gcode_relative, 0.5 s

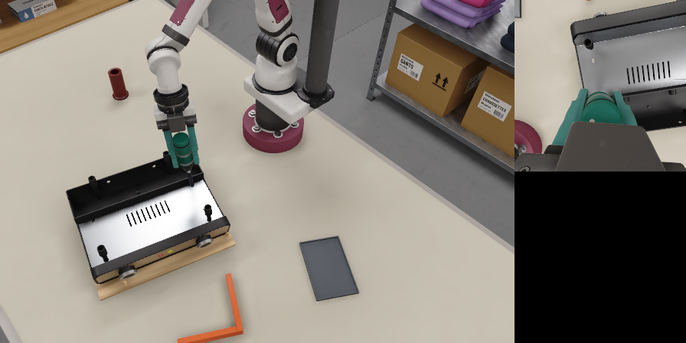R 329 64 175, 6 22 -97, 86 -50 -6, 34. Camera 692 695 970, -44 -48 -76, -75 66 1

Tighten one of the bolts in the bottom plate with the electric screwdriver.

G91 G1 X-9.0 Y-5.6 Z-0.6 A2.8 B-4.8 C-0.2 S0.0
